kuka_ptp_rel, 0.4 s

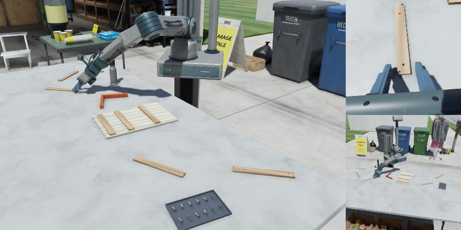R joints 9 78 -60 112 -40 -25 -68, 316 -529 21, -1 -71 -71, -100 2 0, 40. Torso joints 514. Base. Camera 1607 222 556, -88 -16 -44, -18 98 0

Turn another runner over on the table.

PTP_REL {A1 0.39, A2 0.19, A3 0.33, A4 -0.28, A5 0.06, A6 -0.17, A7 0.02}
